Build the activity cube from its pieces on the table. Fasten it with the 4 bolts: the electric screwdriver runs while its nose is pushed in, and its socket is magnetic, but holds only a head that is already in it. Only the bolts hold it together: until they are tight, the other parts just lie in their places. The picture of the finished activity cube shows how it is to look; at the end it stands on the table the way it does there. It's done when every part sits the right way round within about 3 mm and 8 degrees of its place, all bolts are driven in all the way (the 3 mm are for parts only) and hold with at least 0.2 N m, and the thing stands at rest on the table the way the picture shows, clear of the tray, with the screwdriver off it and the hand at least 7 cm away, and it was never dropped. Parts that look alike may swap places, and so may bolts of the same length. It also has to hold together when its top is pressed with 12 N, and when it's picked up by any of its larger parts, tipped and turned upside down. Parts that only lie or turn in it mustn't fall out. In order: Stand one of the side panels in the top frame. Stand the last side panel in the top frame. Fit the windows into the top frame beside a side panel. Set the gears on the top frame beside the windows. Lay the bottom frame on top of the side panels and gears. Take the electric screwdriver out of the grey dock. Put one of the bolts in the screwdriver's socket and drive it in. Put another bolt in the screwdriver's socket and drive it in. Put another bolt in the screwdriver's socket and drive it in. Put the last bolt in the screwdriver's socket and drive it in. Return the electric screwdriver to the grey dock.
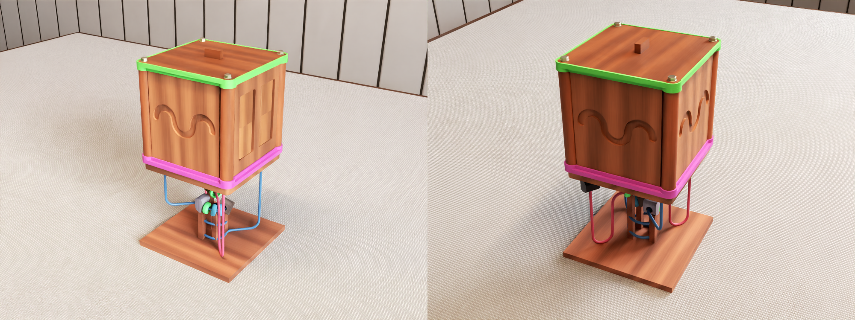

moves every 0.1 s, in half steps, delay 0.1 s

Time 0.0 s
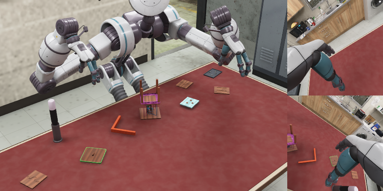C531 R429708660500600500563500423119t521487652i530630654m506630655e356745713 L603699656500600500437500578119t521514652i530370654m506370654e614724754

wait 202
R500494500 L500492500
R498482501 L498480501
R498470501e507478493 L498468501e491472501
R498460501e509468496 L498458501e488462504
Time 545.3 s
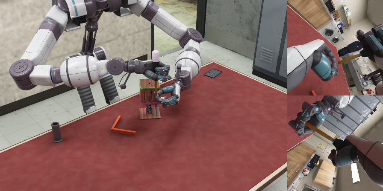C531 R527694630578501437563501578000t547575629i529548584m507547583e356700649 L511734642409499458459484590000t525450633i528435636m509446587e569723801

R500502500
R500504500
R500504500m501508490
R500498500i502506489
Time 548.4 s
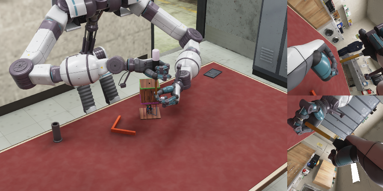C531 R527692630578501437563501578000t547575629i529548584m508548583e356699648 L511734642409499458459484590000t525450633i528435636m509446586e569723801

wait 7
Lt501497498i501503498
Lt501496498
hold
hold
hold
hold
Li500504498
hold
hold
hold
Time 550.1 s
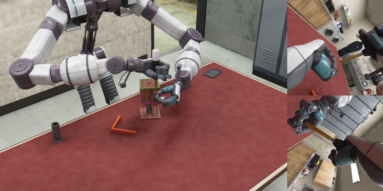C531 R527692630578501437563501578000t547575629i529548584m508548583e356699648 L511734642409499458459484590000t524450633i528435636m509446586e569723801

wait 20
R500500503
R500504503
R498506501i502506489
R498506501
R498506501 L500498500
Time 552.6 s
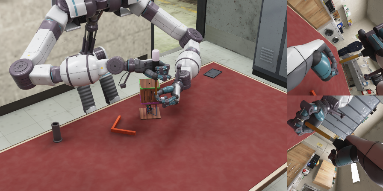C531 R526693630578501437563501578000t547575629i530548584m508548583e356700648 L511734642409499458459484590000t524450633i528435636m509446586e569723801

R500504503i501506489
R500502500
R500504500m499508490
R500504500
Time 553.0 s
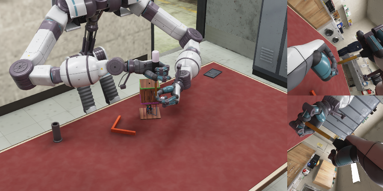C531 R526694630578501437563501578000t548575629i530548584m508548583e355700649 L511733642409499458459484590000t524450633i528435636m509446586e569722801

R498504501
R500498500 L500498500
Ri501506489m500508490
hold
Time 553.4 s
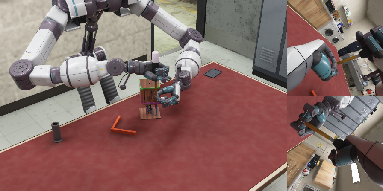C531 R526695630578502437563501578000t548575629i530548584m507548583e355700649 L511734642409499458459484590000t524450633i528435636m509446586e569722801

hold
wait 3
Rm501508490 Lm500500499
hold
Lm500500498
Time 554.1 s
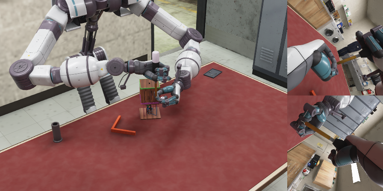C531 R526695630578502437563501578000t548575629i530548584m508548583e355700649 L511733642409499458459484590000t524450633i528435636m509446586e569722801

Ri500506489 Lm500499497
R498498501 Lt501497498i501503498
R500496503
R501494502 Lt501498499
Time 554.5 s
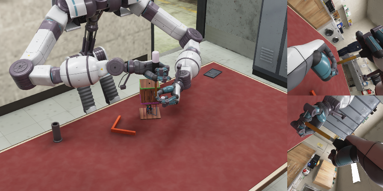C531 R526695630578502437563501578000t547575629i529548584m508548583e355700649 L511733642409499458459484590000t524450633i528435636m509445583e569722801

R501490502 Li500502499m500501501
R500488500 Lt500498499
R498488501m500508490 Lm500501502
Ri501506489
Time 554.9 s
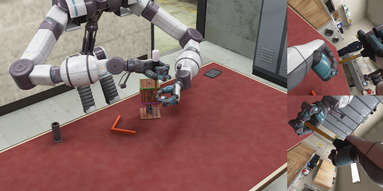C531 R526693630578501437563501578000t547575629i529548584m508548583e356700649 L511733642409499458459484590000t524450633i528435636m509446584e569722801

hold
Lm500500501
hold
hold
hold
Lm500500501
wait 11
Lt501497498i501503498
Li501504498
hold
hold
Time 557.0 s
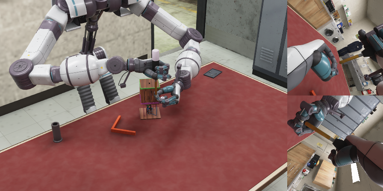C531 R526693630578501437563501578000t547575629i529548584m508548583e356700648 L511733642409499458459484590000t525450633i528435635m509446586e569722801

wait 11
Ri502506489
hold
hold
Ri501506489
hold
hold
Rm499508490
hold
hold
hold
hold
Rm500508490
Ri500506489
hold
hold
R500502500
R502506499m501508490
R502506499i501506489
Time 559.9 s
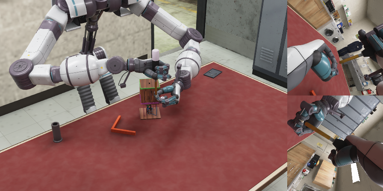C531 R526693630578501437563501578000t547575629i529548584m507548583e356700649 L511733642409499458459484590000t525451633i528435635m509446586e569722801

R500504500
R498502501
R500504503
R501504502
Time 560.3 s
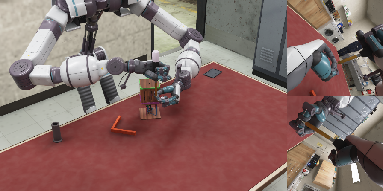C531 R526694630578501437563501578000t547575629i529548584m508548583e356700649 L511733642409499458459484590000t525451633i528435635m509446586e569722801

R500504500
R500498500 L500498500
hold
Ri501506489
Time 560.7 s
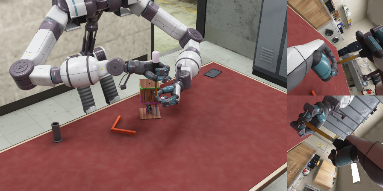C531 R527695630578502437563501578000t547575629i529548584m508548583e356700649 L511733642409499458459484590000t525451633i528435635m509446586e569722801

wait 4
Lm500500499
Rm500508490
Lm500499498
Lm500499497
R500498500 Li500503499
R500496500 Lt500497499i500502499
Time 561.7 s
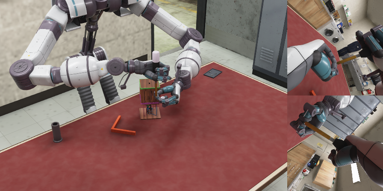C531 R527695630578501437563501578000t547575629i529548584m508548583e356700649 L511733642409499458459484590000t525451633i528435635m509445584e569722801

R500494500
R498490501 Lm500500501
R498488501
R500488500 Lt500498499m500501502
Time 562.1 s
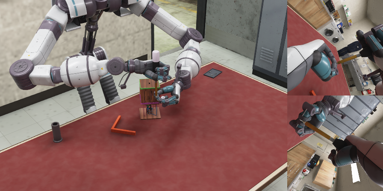C531 R527694630578501437563501578000t547575629i529548584m508548583e356700649 L511733642409499458459484590000t524450633i528435636m509445583e569722801

R500492500
hold
Lm500500501
hold
hold
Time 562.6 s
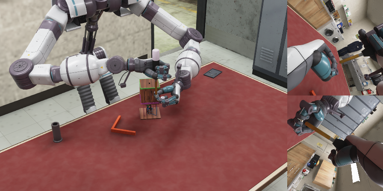C531 R527692630578501437563501578000t547575629i529548584m508548583e356699648 L511733642409499458459484590000t524450633i528435636m509446585e569722801

hold
Lm500500501
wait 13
Lt501496498i501503498
hold
hold
hold
hold
Rm499508489
hold
hold
hold
Rm500508490
hold
hold
hold
Rm501508490
hold
hold
hold
hold
hold
hold
hold
hold
hold
hold
Rm500508490
hold
hold
hold
hold
hold
hold
hold
L500504500
L500512500
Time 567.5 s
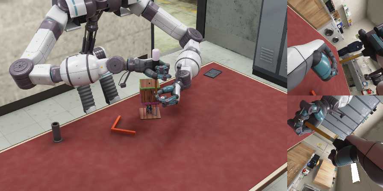C531 R527692630578501437563501578000t547575629i529548584m508547583e356699648 L511733642409499458459484590000t525450633i528435636m509446586e569722801

L498530501
L498550501
L500564500
L500568500
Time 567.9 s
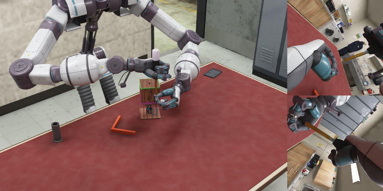C531 R527692630578501437563501578000t547575629i529548584m508547583e356699648 L510741642409500459459484590000t525450633i528435636m509446586e564730801

L501568502e464544501
L500566500
L500556500
L498540501
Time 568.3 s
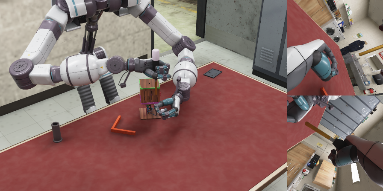C531 R527692630578501437563501578000t547575629i529548584m508547583e356699648 L511753642409499459459484590000t525450633i528435636m509446586e558737801

L498520501
L500508500
hold
hold
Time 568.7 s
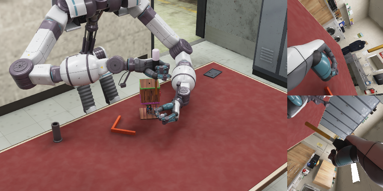C531 R527692630578501437563501578000t547575629i529548584m508547583e356699648 L511759642409499458459484590000t525450633i528435636m509446586e554741801

R500498500
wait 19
Rm499508490
hold
hold
Rm500508490
hold
hold
hold
hold
hold
Rm501508490
hold
hold
hold
hold
hold
hold
hold
hold
hold
hold
hold
hold
hold
Rm500508491
hold
hold
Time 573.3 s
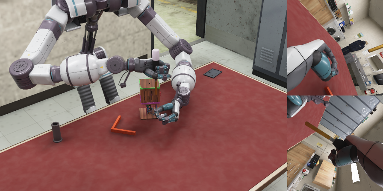C531 R527692630578501437563501578000t547575629i529548584m508548583e356699648 L511759642409499458459484590000t525450633i528435636m509446586e554741801

hold
Rm500508490
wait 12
Rm500507489
hold
hold
hold
hold
hold
hold
hold
hold
Rm500508490
hold
hold
hold
hold
hold
L500498500
R501498504 L500492500500502500500
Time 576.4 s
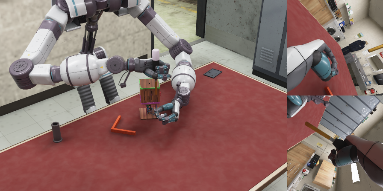C531 R527692630578501437563501578000t547575629i529548584m508547583e356699648 L511759642409499458459484590000t525450633i528435636m509446586e554741801

R502498506501496502500 L500484500500504500500
R509498513501490502500 L502472499500508500500
R509498513501486502500 L502462499500514500500
R506500508501488502500 L503456498500516500500
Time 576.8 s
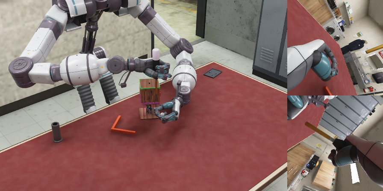C531 R527692631579501439561501579000t547575629i529548584m508547583e356695647 L510756642408499461462484591000t525450633i528435636m509446586e556739800

R502500503502490503500 L503458498500516500500e528464480
R504500509502488503500 L502460499502514499500
R502496506501488502500 L502460499500514497500
R498498501501488502500 L502458499499514498500
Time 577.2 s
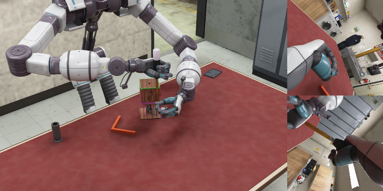C531 R529692633584501446554501584000t547575629i529548584m508547583e357676641 L511747642404499471472484595000t525450633i528435636m509446586e561732796

R498498501502484503500 L499448498500516500500e505486479
R501498502501484504500 L500440497500514500500
R502498503501488504500e522434496 L500454497
R504502505501492504500 L502474499
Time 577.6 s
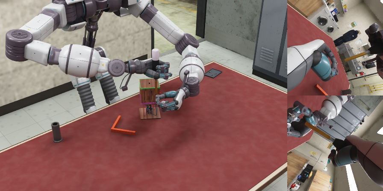C531 R529692633589501455545501589000t547575629i529548583m508547583e360657639 L511737642402500481482484597000t525450633i528435636m509446586e563728792

R502496503 L500488500
L500498503
hold
hold
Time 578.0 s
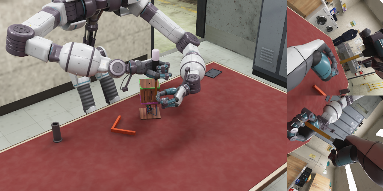C531 R529692634591502458542501591000t547575629i529548583m508547583e362653639 L511734642402500482483484597000t525450633i528435636m509446586e564725792

hold
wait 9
Rm500508491
hold
hold
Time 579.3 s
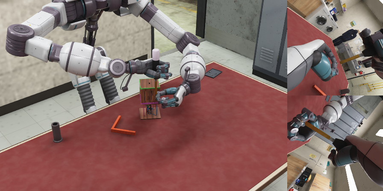C531 R529692634591502458542501591000t547575629i529548584m508548583e362652639 L511733642402500482482484597000t525450633i528435636m509446586e564725792

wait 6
Rm501508490
hold
hold
hold
Rm500508490
hold
hold
hold
R501502502
R503504500
R502506499
R502506499
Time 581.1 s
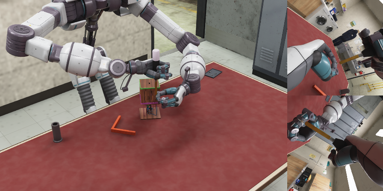C531 R529693634591502458542501591000t547575629i530548584m508548583e362653639 L511733642402500482482484597000t525450633i528435636m509446586e564725792

hold
R501502502 Lt501496498
R501502502m500507489
R500504500
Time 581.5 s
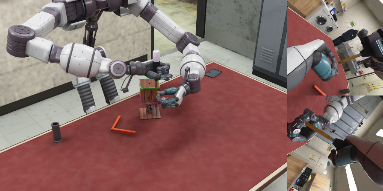C531 R530694634591502458542501591000t547575629i530548584m508548583e362653639 L511733642402500482482484597000t525450633i528435636m509446586e564725792

R500504500
R498506501
hold
R500498500 L500498500
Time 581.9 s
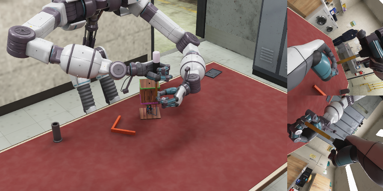C531 R530695634591502458542501591000t547575629i529548583m508547583e362654639 L511733642402500482482484597000t525450633i528435636m509446586e564725792

hold
Ri501507490
hold
hold
Rm499508490
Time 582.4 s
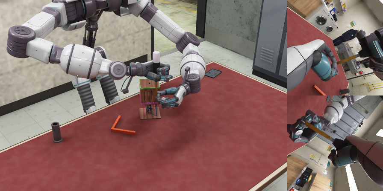C531 R530695634591502458542501591000t547575629i529549584m508547583e362654639 L511733642402500482482484597000t525450633i528435636m509446586e564725792

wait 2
Rm500508490 Lm500500499
Lm500500498
Lm500499497
Lm500499497
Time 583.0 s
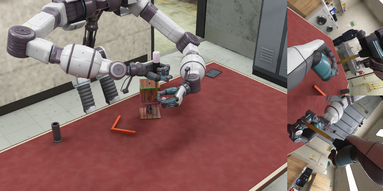C531 R530695634591502458542501591000t547575629i529549584m507548583e362654639 L511733642402500482482484597000t525450633i528435636m509446585e564725792

Lt501497499
R498494501 Li500502499
R498490501 Lt501498499m500500501
R500486500m501508490
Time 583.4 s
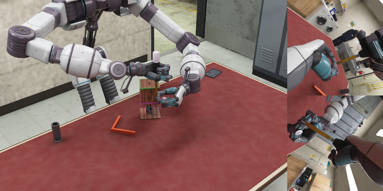C531 R530695634591502458542501591000t547575629i529549584m507548583e362654639 L511733642402500482483484597000t525450633i528435636m509445583e564725792

R501484502 Lm500501502
R501486502
Lt499498499m500500502
hold
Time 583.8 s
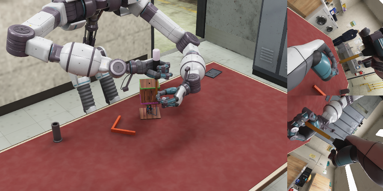C531 R530692634591502458542501591000t547575629i529549584m508548583e362653639 L511733642402500482482484597000t525450633i528436635m509446585e564725792

hold
Ri501506489m500508490
Lm499501501
R498498501
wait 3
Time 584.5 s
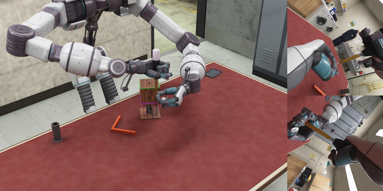C531 R530692634591502458542501591000t547575629i530548583m508548583e362653639 L511733642402500482482484597000t525450633i528436635m508446587e564725792

hold
hold
hold
hold
hold
Lm500500501
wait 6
Rm499508490
hold
hold
hold
hold
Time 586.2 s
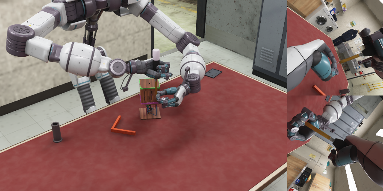C531 R530692634591502458542501591000t547575629i529548583m507548583e362653639 L511733642402500482482484597000t525450633i528436635m508446587e564725792

hold
Rm500508491
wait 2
Rm501508490
hold
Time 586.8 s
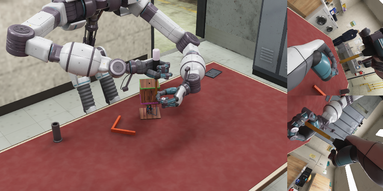C531 R530692634591502458542501591000t547575629i529549584m507548583e362653639 L511733642402500482482484597000t525450633i528436635m508446587e564725792

hold
R500498500 Lt500496498i500503499
R500492500 Lt501491496i502507496m500499499
R500486500 L501502502t502486492i503512492m500499497
R498482501m500508490 L509500506t502488494i502509495m500500496
